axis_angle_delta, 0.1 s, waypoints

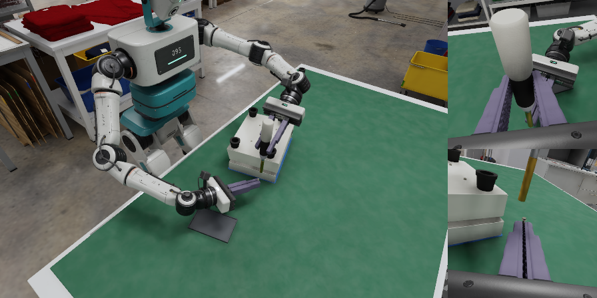R 626 -138 95, 42 89 -17, 91 -41 12, 2. L 627 -115 252, 7 -89 -46, -100 -8 0, 29. Base. Camera 916 -694 840, -45 58 -68, 79 61 0

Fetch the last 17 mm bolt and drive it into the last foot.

right position: 0.5 1.4 0.3; rotation: 0.50 0.55 -0.67 7.8; gripper: 0.0
left position: 0.0 0.0 0.1; rotation: -0.24 -0.25 -0.94 0.9; gripper: 0.0
base: 0.0 0.0 0.0
